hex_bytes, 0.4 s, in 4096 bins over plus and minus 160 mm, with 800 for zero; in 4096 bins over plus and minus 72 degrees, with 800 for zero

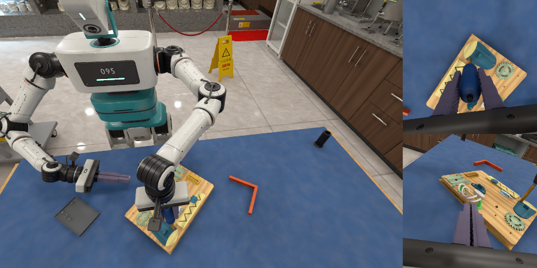R -295 690 373, 93 37 10, 16 -16 -97, 2. L -87 594 198, 0 100 0, -99 0 -17, 32. Base. Camera 768, 2 73 68, 100 -2 0

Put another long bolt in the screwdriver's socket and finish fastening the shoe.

9536C49CC7B999F900FFF800800800800800800D2C800800800
